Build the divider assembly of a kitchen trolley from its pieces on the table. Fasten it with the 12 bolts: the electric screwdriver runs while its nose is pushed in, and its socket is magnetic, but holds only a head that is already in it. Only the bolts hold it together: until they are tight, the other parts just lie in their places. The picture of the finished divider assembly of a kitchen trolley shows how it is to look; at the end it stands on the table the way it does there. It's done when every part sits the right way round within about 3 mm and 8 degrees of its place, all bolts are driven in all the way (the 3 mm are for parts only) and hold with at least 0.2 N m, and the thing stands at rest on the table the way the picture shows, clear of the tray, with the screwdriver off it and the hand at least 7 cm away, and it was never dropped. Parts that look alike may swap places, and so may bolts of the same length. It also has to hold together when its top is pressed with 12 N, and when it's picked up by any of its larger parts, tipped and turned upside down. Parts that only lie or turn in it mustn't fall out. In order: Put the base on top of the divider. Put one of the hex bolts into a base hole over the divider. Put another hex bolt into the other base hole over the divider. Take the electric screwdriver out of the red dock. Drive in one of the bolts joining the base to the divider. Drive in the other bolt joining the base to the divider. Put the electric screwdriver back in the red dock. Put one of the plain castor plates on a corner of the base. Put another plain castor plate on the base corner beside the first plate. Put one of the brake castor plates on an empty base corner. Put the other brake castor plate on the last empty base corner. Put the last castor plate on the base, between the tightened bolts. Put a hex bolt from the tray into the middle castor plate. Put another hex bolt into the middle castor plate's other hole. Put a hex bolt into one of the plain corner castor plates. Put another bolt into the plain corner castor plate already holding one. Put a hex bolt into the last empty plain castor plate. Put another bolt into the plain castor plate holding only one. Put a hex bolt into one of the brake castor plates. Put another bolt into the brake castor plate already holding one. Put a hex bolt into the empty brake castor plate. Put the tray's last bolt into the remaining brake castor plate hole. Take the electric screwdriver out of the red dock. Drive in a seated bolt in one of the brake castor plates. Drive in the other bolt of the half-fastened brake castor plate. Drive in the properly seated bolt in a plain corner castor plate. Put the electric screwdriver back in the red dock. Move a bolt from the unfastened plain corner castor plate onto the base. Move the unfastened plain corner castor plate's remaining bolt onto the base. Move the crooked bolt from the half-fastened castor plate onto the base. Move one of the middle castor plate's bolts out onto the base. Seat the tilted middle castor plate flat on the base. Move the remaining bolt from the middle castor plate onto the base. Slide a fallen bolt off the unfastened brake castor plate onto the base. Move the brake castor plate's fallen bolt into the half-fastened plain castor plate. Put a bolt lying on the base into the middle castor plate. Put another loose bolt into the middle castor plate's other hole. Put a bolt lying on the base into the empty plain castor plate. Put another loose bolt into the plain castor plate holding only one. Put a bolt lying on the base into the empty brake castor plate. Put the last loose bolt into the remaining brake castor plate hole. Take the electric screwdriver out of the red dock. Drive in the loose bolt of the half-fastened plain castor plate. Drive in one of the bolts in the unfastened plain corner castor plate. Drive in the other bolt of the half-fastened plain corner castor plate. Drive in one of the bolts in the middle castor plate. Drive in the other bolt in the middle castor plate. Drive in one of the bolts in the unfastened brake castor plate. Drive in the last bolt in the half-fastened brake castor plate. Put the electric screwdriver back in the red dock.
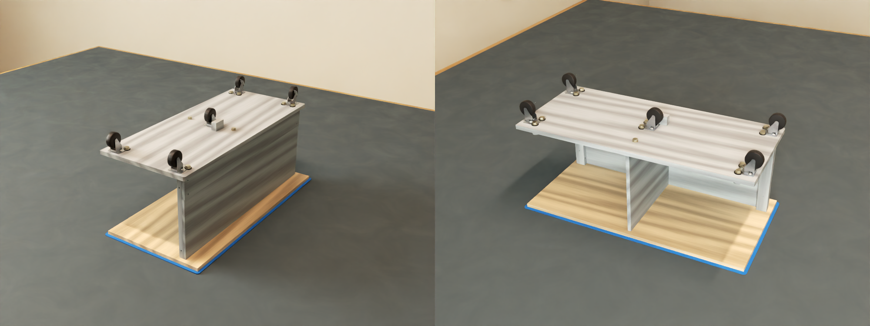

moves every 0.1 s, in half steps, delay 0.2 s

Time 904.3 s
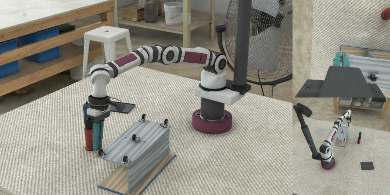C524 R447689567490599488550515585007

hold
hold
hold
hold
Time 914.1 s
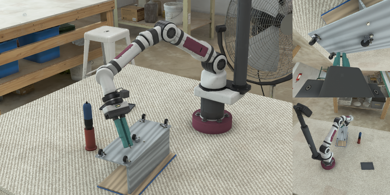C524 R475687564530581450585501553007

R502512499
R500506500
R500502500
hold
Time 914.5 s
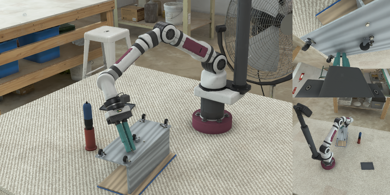C524 R477691564532580449586499552007

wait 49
R500500500505500504500
R500500500509498508500
R502500499515498514500
R502500499520498519500
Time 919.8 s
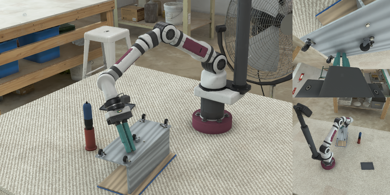C524 R477691564531581450586499552007

R500500500521498520500
R498500501520498519500
R500500500517498513500
R502500499510500510500
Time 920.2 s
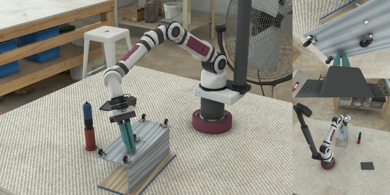C524 R477691564521590461585503553007

R500502500506500506500
hold
hold
hold
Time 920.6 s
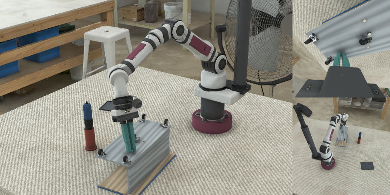C524 R477692564514594469584506554007

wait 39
R500500500500500500507
hold
hold
hold
hold
hold
hold
hold
hold
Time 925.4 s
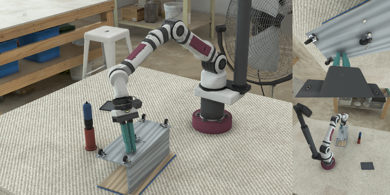C524 R477692564514594469584506554013

R500496500
R500494500
R497488499
R491482501503500501497
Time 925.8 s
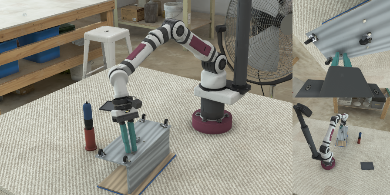C524 R477691564514594469584506554014

R475478501508502502507
R457478502513502506500
R437478506520506511500
R421482511526510517500
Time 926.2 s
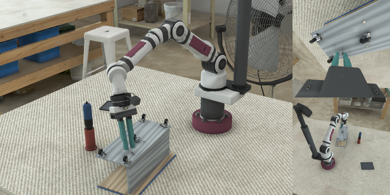C524 R474688564513595471584505554011

R419492516525514520500
R430502519524516521500
R449512516517512518500
R467518510512508514500
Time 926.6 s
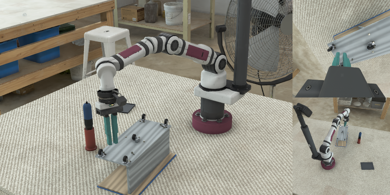C524 R459684566502599487587505549011

R480516505507504508500
R492512502
hold
hold
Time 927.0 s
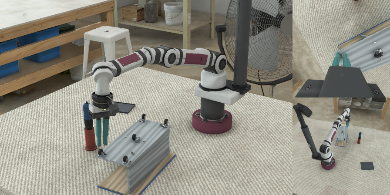C524 R451687569492600497590509544011

hold
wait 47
R500502500
R500504500
R500508500
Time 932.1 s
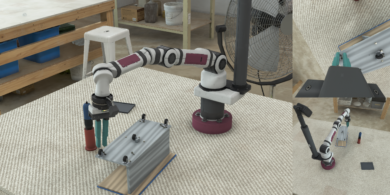C524 R451688569491600497589509544011

R500510500
R501510497
R502510496
R502510496
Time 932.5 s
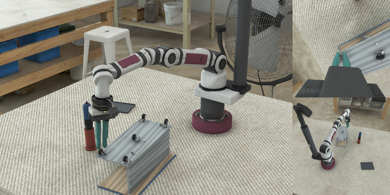C524 R451689569491600497589509544011

R501508495
R503506494
R503506494501500502500
R501506495
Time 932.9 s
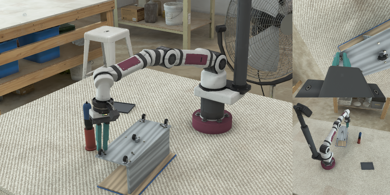C524 R451691568491600497589509544011

R501504497
R502502499
hold
hold
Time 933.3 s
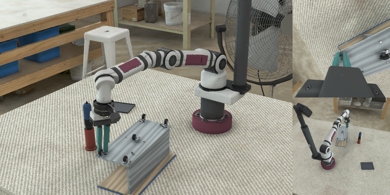C524 R452692567491600497589510544010

hold
hold
hold
hold
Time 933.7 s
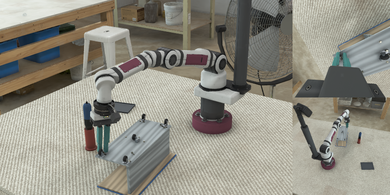C524 R452692567491600497589510544010

hold
hold
R499500498499500498497
hold
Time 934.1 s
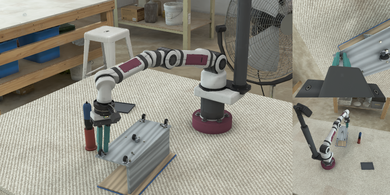C524 R452692567491600497589510544010

R500500500
hold
hold
hold
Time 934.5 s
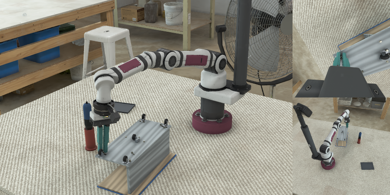C524 R452692567491600497589509544006

hold
hold
hold
hold
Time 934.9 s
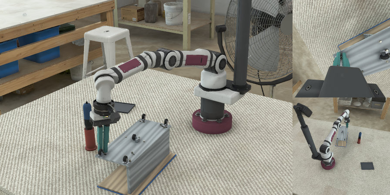C524 R452692567491600497589509544006

hold
hold
hold
hold
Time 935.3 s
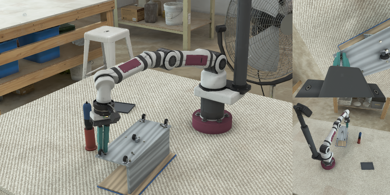C524 R452692567491600497589509544006

hold
R499498503
hold
R498496504
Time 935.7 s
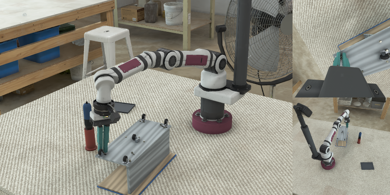C524 R452692567491600497589509544006

R498496504
R498496504
R498496504
R499496505
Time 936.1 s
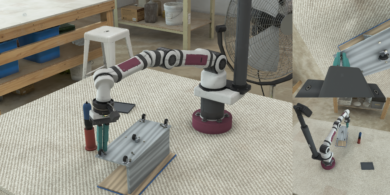C524 R452692568491600497589509544006

R499496505
R499496503
R498498501
hold
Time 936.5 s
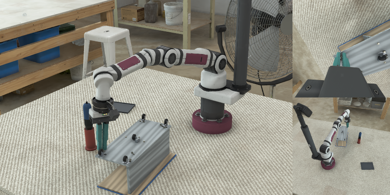C524 R451691569491600497589509544006

hold
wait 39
R501498502
R501494502
R500490500
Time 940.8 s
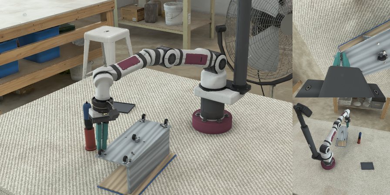C524 R451691569491600497589509544006

R502482499501504502500
R506476499501508502500
R516476500503516501500
R530480499502528499500
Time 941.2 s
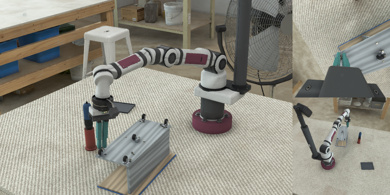C524 R451688569491600497590510543006

R548492500497538499500
R559504503494544497500
R560516504493540495500
R551522505493532495500
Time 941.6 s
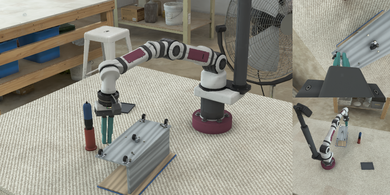C524 R457685569490600499596510525006

R534526506495520496500
R518524503498510497500
R507520500499504498500
R503514501
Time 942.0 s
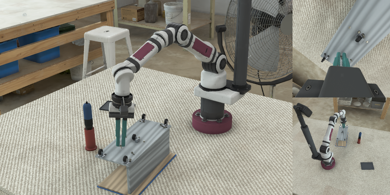C524 R468689570492600496600508501006

R500508500
hold
hold
hold
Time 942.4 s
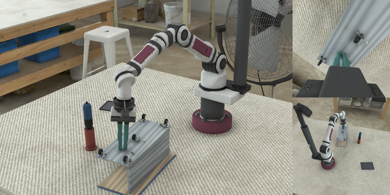C524 R469692570493600495600507499006

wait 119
R500500500500500500507
hold
hold
hold
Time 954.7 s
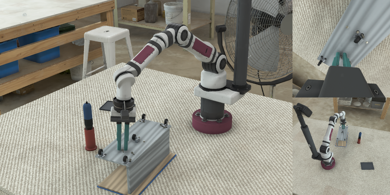C524 R469692570493600495600507500013

hold
R500498500
R500494500
R501486497500502500500
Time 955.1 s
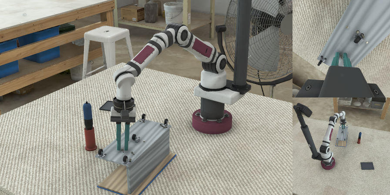C524 R469692570493600495600507500013

R504480491500506500500
R510478478498516501500
R517476465499528503500
R522476450498542504500
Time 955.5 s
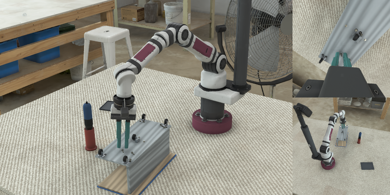C524 R470689569493600495600507496013

R527480443497550506500
R526488448497552506500
R520496458497546506500
R514506471496534505500
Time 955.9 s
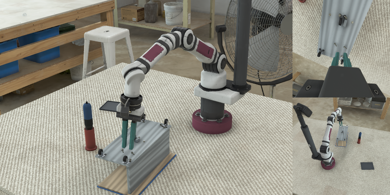C524 R475684558488599497593510465013

R506512483498522504500
R502510492
R501508497
hold
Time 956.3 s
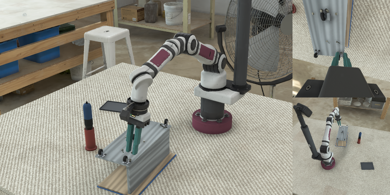C524 R477686553484599498583512445013

hold
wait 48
R500502500
R500506500
R500508500
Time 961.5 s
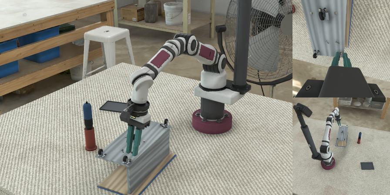C524 R478686553484599498583512445013

R500510500
R500512500
R498512501
R497510499
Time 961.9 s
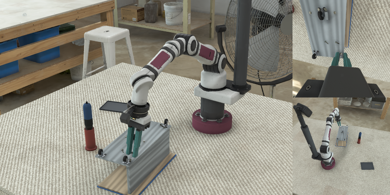C524 R478688553484599498583512445013

R496508498
R496508498
R497508499
R497508499
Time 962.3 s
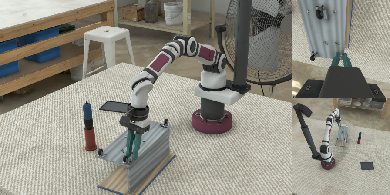C524 R477690553484599498583512445013

hold
hold
hold
hold
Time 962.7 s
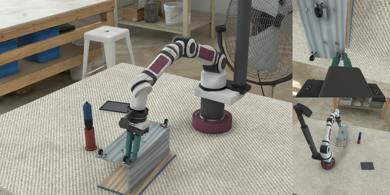C524 R477692552484599498583512445013

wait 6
R500500500500502500497
hold
hold
R500500500500498500497
hold
hold
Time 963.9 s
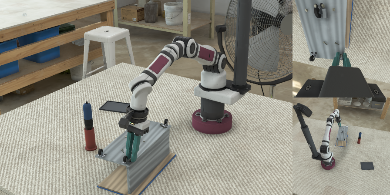C524 R477692552484599498582512445006

hold
hold
hold
hold
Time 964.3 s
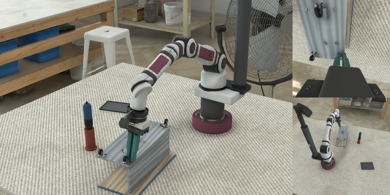C524 R477692552484599498583512445007

hold
hold
hold
hold
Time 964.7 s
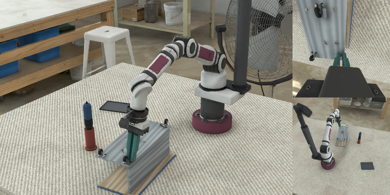C524 R477692552484599498583512445007

hold
hold
hold
R502498499
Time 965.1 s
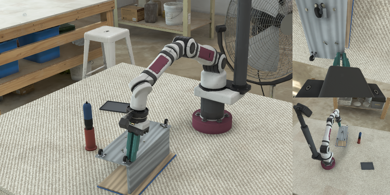C524 R477692552484599498583512445007

R503496501
R501496502
R501496502
R503494501
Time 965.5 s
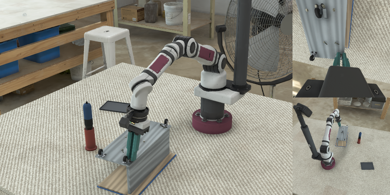C524 R477691552484599498583512445007

R503494501
R503494501
R501494502
R501494502
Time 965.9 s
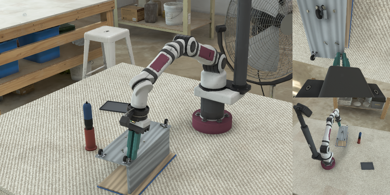C524 R477690553484599498583512445007

hold
R500498500
hold
hold
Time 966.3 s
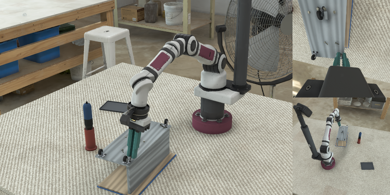C524 R477689553484599498583512445007

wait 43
R500496500
R500492500
R501486502
R501480502503498501500
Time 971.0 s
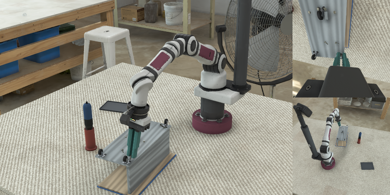C524 R477689553484599498583512445007

R502478508509488504500
R503480517517480509500
R502488527528470512500
R500494532537460516500
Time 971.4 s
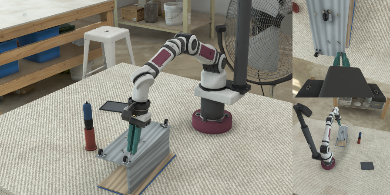C524 R478684554482598501585516451007

R498500536544456516500
R498504536548456516500
R495506535551456517500
R494506534553456516500
